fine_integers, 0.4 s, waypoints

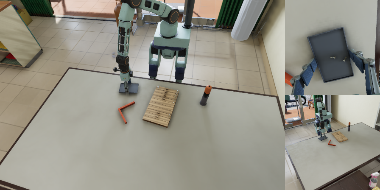R 428 -248 26, 0 -1 -100, -99 -13 0, 95. Base. Camera 1201 130 1025, -57 -20 -80, -23 97 -8
42810,-24784,2580,23583,-20690,51,9540,0,0,0

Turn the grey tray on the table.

42837,-24877,1905,23820,-20426,48,7985,0,-4,0
